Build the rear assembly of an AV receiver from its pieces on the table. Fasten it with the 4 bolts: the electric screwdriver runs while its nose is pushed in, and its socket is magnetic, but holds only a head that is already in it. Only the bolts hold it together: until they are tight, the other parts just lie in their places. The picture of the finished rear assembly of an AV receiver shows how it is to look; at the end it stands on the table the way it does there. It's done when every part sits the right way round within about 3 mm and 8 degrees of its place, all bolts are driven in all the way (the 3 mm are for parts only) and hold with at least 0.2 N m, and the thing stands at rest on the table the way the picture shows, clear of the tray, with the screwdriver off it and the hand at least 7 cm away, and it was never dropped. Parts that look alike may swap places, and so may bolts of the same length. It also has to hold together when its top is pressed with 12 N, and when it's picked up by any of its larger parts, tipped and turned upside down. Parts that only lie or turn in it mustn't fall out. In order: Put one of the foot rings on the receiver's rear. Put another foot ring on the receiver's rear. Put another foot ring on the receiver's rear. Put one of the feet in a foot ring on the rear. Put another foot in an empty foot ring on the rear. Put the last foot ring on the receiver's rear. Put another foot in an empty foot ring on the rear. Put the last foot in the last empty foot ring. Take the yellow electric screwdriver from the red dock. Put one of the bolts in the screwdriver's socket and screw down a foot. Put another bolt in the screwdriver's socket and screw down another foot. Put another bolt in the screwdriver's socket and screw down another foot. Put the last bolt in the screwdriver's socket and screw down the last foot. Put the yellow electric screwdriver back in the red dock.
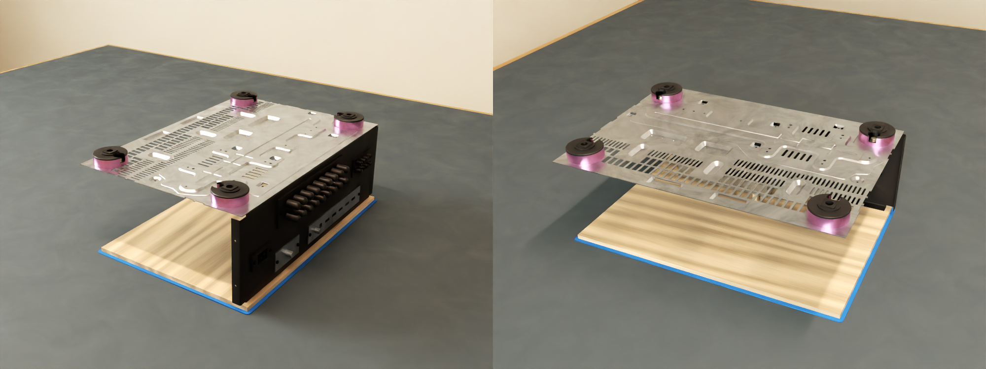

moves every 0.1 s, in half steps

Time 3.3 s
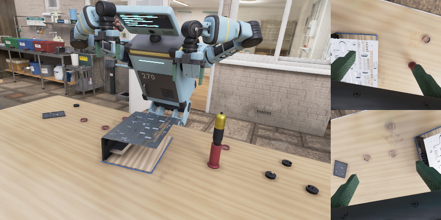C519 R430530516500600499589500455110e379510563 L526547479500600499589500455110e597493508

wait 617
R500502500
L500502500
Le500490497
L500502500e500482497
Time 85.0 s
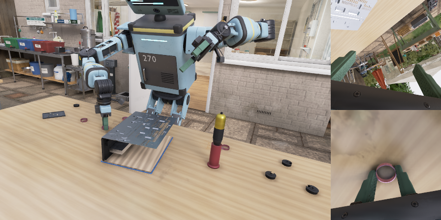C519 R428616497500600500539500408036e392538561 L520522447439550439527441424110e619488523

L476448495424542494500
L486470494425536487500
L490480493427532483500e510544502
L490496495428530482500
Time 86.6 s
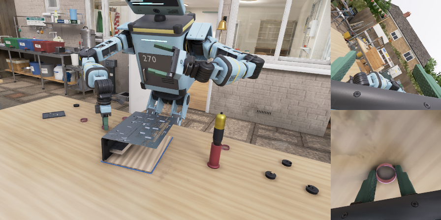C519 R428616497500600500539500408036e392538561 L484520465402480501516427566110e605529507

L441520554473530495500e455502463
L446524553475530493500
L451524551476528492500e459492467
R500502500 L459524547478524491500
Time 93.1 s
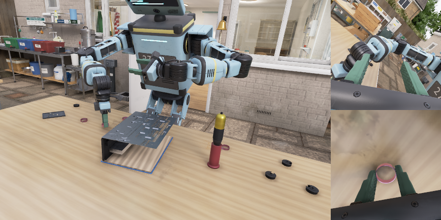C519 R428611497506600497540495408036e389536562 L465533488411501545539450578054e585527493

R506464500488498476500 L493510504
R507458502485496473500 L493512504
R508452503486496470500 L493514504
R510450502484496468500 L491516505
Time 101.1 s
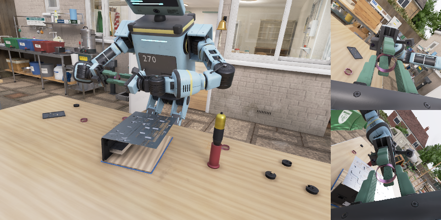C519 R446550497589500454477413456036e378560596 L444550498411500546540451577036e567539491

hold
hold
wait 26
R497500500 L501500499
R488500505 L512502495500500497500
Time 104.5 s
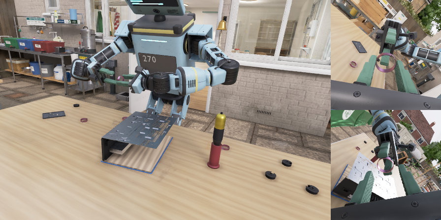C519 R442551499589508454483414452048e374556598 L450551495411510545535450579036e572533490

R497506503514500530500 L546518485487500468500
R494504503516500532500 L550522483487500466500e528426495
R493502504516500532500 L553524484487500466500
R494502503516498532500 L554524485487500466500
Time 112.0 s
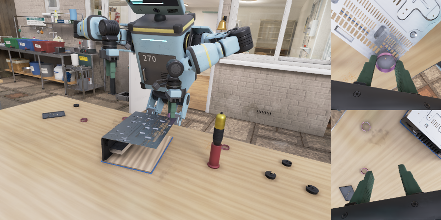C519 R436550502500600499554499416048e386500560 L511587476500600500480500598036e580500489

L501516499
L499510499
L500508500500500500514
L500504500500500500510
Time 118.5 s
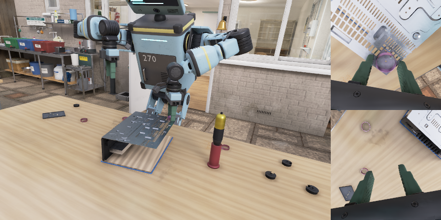C519 R436550502500600499555499416048e386500560 L511589476500600500480500598046e580501489

L507468499500506500512
L527462494500514500500
L549466488500522500500
L571486483500528500500
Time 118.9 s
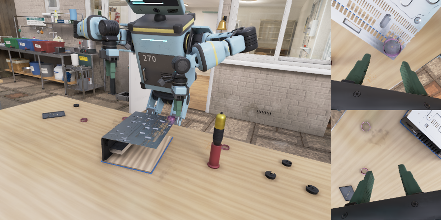C519 R436550502500600499555499416048e386500560 L518581474500600499492501600058e587499492

L586508481500532500500
L591526481501534499500e569532539
L591536481500534500500
L591544481500536500500
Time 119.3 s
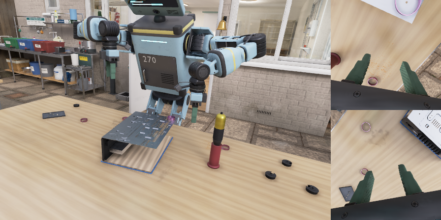C519 R436550502500600499555499416048e385501560 L538588470500600500517500598058e601505501

L587544479499536499500
L587550482499534499500
L588550481500534500500
L586548481500534500500
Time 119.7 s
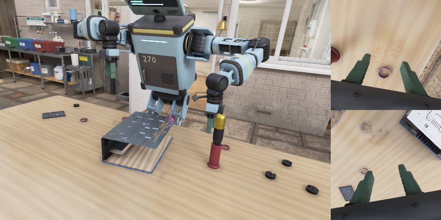C519 R436550502500600499555499416048e385500560 L557598465500600500542500591058e610510508

L580544483500532500500
L567534484499526499500
L553524486499522499500
L540516490500516500500
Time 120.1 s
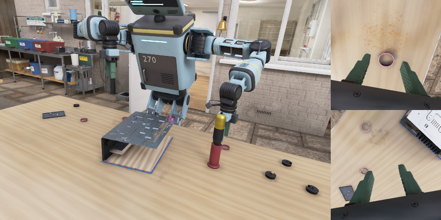C519 R436550502500600499555499416048e385500560 L570605462501600500558500582058e614512513

L527512494500510500500
L513506496
L504502499500502500500
hold
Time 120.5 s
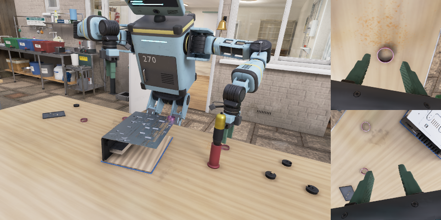C519 R436550502500600499554499416048e385500560 L574606461500600500562500579058e615513513

hold
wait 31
L500504500
L500516500
L500526497
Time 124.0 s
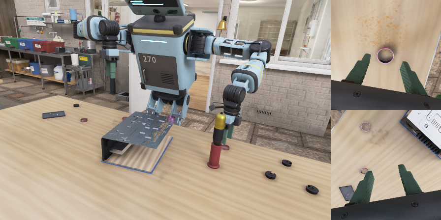C519 R436550502500600499555499416048e386500560 L574607461500600500562500579058e614513513

L500532497
L501532499
L501524501
L500516500
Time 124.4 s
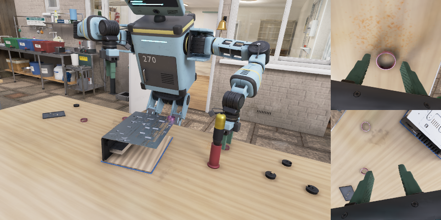C519 R436550502500600499555500416048e386500560 L574614461500600500562500579058e612514510

L500512500
L500510500
hold
hold
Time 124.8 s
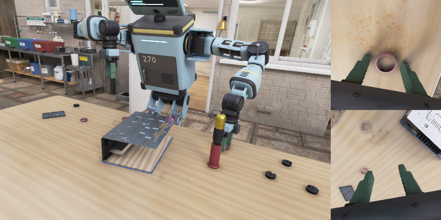C519 R436550502500600499555499416048e386500560 L574616461500600500562500579058e611515509

L500500500499500499460
L500500500499500499460
L500500500500500500460
L500500500500500500460
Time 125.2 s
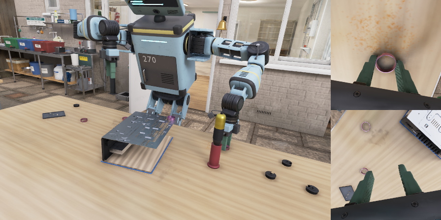C519 R436550502500600499555499416048e386500560 L574616461501600499562500579037e611515509

hold
hold
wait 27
R500500500499500499506 L499492501501500501500
R500502500497502494500 L499478501501498504500
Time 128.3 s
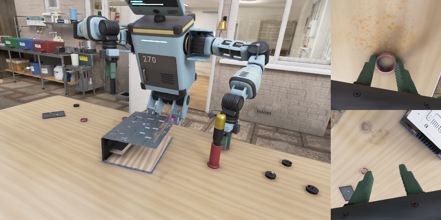C519 R436550502500600499555499416054e385500560 L574616461500600500562500579036e611515510

R500502500496504490500 L490466504504494507500
R501502501495506486500 L474458508507488513500
R500504500492506483500 L456452511511484517500
R501504499489506480500 L440448515513482520500
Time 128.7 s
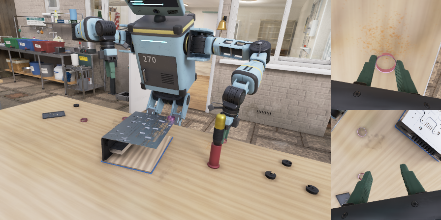C519 R436551502510599495551490414054e381503563 L568607462491600504555501583036e614513513

R501504499490508477500 L429448517515480522500
R500504500490510474500 L423450520516478523500
R500502500491510473500 L419454521519478523500
R501500499491508473500 L418456524519480523500
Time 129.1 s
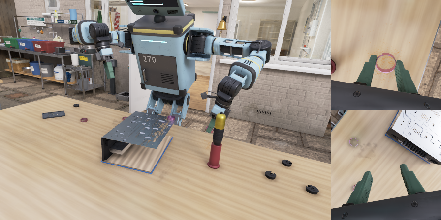C519 R436551502527595485541475413054e375509570 L552596467474596513541499591036e613512512

R501500499490508471500 L416458524520480522500
R500500500490508471500 L416458524520480522500
R500500500491508473500 L416458524523480522500
R500500500493508471500e479526536 L416460524523480522500
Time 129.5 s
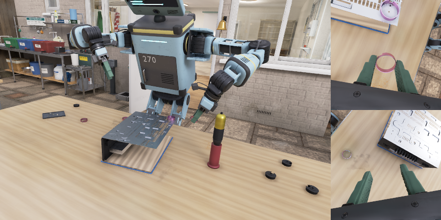C519 R437551501545586476529461413054e369516577 L534586472456587522527489596036e611512509

R500500500493508471500 L414462522523480522500
R499500499493508471500 L414462522525482521500
R500500500493508471500 L417462522526484519500
R499498501493508471500 L417462522526484519500
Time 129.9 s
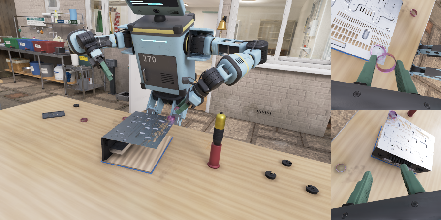C519 R437551501561573469515451414054e366523585 L515578478440574531517474595036e606512504

R499500501494506470500 L416462524526484519500
R500500500494506470500 L414462522528484518500e470502476
R500500500494506470500 L416462521528486518500
R500500500494504470500 L416464521528488518500
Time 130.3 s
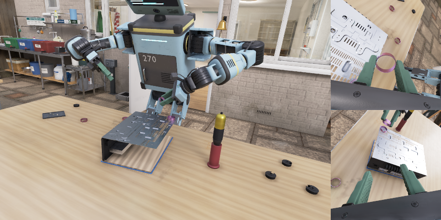C519 R436551502573556462499445417054e364530592 L496569483428558537511457590036e599513499

R500504500495504469500 L416468521530488518500
R501500499494504470500 L414464517530488518500
R501500499494504470500 L416464518530490518500e454518474
R501500499495504469500 L416464521530492518500
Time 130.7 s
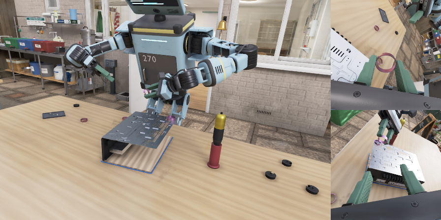C519 R437551501583537458484443419054e365539597 L478562487418539542511439578036e590517494

R501500499495504469500 L414466522532492517500
R503498497494502470500 L414468522532492517500
R506498497495502472500 L417470522531494515500
R506498497497502473500 L420470523531496515500
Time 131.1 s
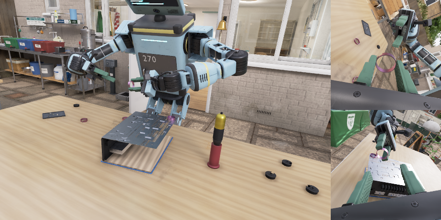C519 R437551501588516455469446422054e369549600 L459555493413519545515423562036e579525490

R504498499498500477500 L427474521528496515500
R504498499496500481500 L440480520524498511500
R506498497498500486500 L454486518518498508500e463522496
R507498496499500490500 L468494516511500506500
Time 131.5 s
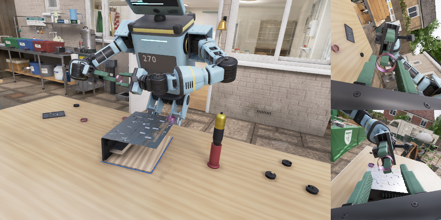C519 R438550501589503454462449423054e373556601 L447550497411505546521415549036e568532488

R507498496 L480498511507500505500
L490500504
hold
hold
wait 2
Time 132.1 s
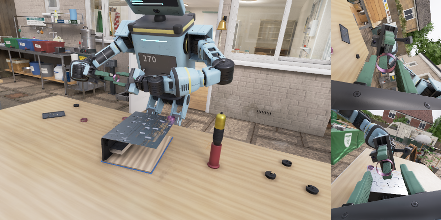C519 R439550500589500454461450423054e374557600 L443550498411500546523414545036e566534489

hold
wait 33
R509500497
R520502492
R524502491
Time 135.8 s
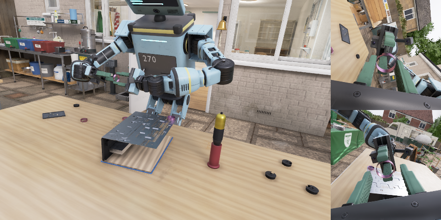C519 R442550499589500455461450423054e375557599 L443550499411500546523414545036e566534489

R519500494
R512500495
R509500495
R506502497
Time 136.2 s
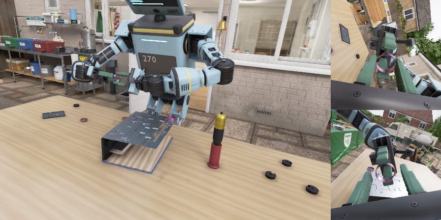C519 R444550498589500454461450423054e376558597 L443550499411500546523414545036e566534489

hold
hold
R500500500500498500460
R500500500500498500460
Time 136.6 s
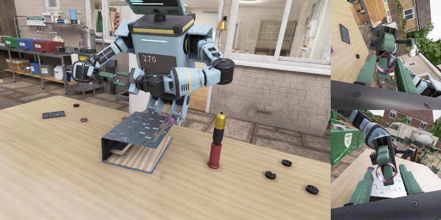C519 R444551498589500455461450423043e376558597 L443550499411500546523414545036e566534489

R500498500500500500460
R500500500500500500490
R500500500500500500490
R500500500500500500490
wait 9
L500500500500500500514
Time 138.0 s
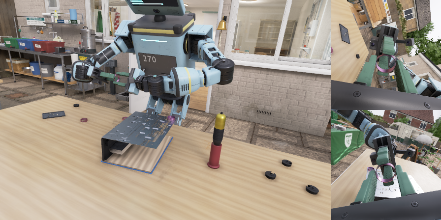C519 R444550498589500455461450423036e376558597 L443550499411500546523414545036e566534489

L500500500500500500512
hold
hold
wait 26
L503500497
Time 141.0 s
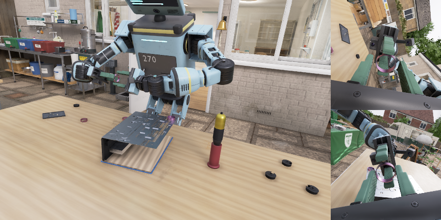C519 R444550498589500455461450423036e376558597 L443550499411500546523414545048e566534489

L514500492499500499500
L523500490497500497500
L522502491495500488500
L513506493491500481500
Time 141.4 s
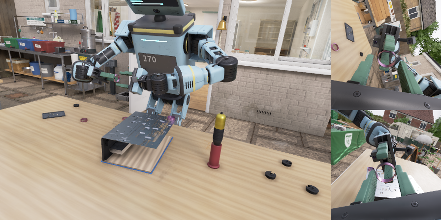C519 R444550498589500455461450423036e376558597 L447550497411505545519414547048e569531488

L510504496487500474500
L513504496486500470500
L516502496484500468500
L516502496483500467500
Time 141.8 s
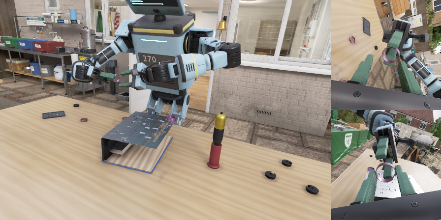C519 R444550498589500455461450423036e376558597 L449551496414528544501417556048e570516486

L516500496483500467500
L516498496484500465500e479400501
Re494494500 L516500496484500465500
L517498495483502467500
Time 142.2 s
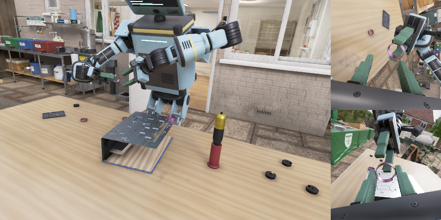C519 R445551498589500455461450422036e375558597 L453551495424553538482427565048e566495486

L517496495484502468500
L517500495486500467500
R500500500 L517496495483500467500
L519494496483500467500e462432524
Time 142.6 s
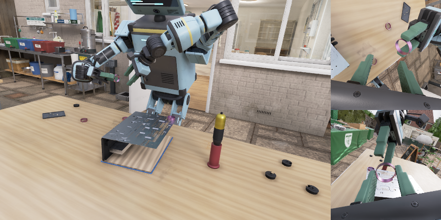C519 R444551498589500455461450423036e375557597 L457550493442576529464444575048e558477490

L519494496483500467500e467446523
L517496495483500467500
L519496496486500467500e462458521
L519492496484500468500e468468519
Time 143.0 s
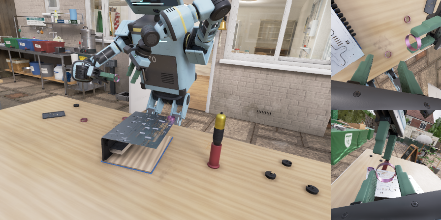C519 R444550498589500455461450423036e375557597 L461549492462591519453464580048e551466495

L520494495484500468500e465474519
L520494495484500465500e464478517
L519488494484500468500e465480516
L516490494485500473500e468488510
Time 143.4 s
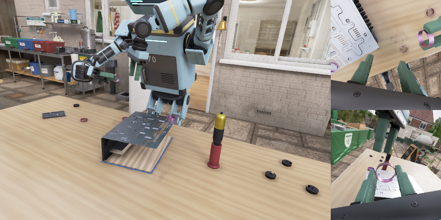C519 R444550498589500455461450423036e375557597 L466547491485599507447486583048e544461499

L514496495488500476500e474498505
L513496496491500478500e479502501
L510496499494500484500e486504499
L507496499493500490500
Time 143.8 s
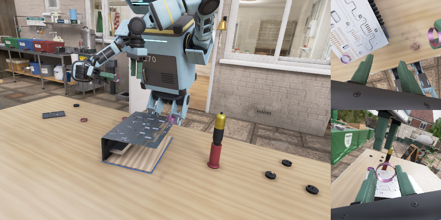C519 R444551498589500455461450423036e375557597 L468547490499600500445499584048e540461500

hold
hold
hold
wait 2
B501502500
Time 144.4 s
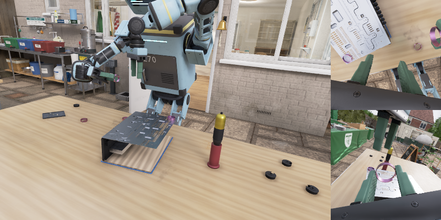C519 R444550498589500455461450423036e375557597 L468546490500600499445501584048e539461500

B504505500
B507510500
B510515500
B513520500
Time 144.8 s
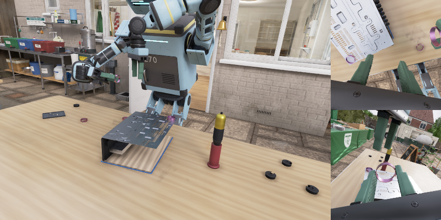C519 R446550494589500455461450423036e377557592 L470546486500600499445501584048e541461496

B516524500
B518527500
B521531500
B522533500
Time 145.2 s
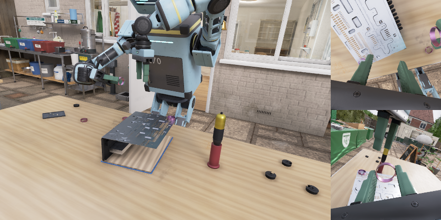C519 R453550482589500455461450423036e384557580 L477546474500600499445501584048e548461484

B524535500
B524536500
B525537499
B525537499
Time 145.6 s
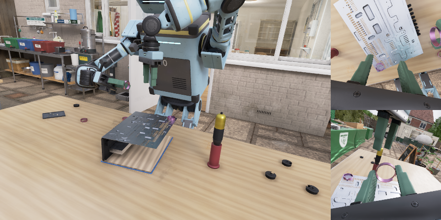C519 R463550465589500455461450423036e394557564 L487546457500600499445501584048e557461467

B525537500
B523535500
B522533500
B520530500
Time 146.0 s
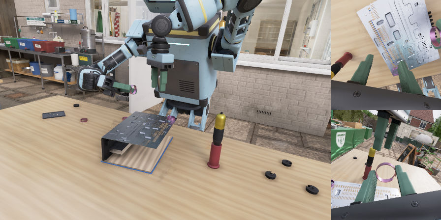C519 R472551448589500455461450423036e403557548 L496546441500600499445501584048e566461451

B518527500
B516524500
B514520500
B511516500
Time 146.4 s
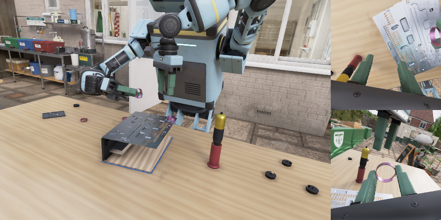C519 R477551438589500455461450423036e409557536 L501546431500600499445501584048e572461440

B507511500
B504506500
hold
hold
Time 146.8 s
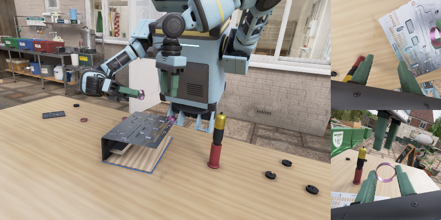C519 R480550434589500455461450423036e411557533 L504546426500600499445501584048e574461436

hold
hold
hold
hold
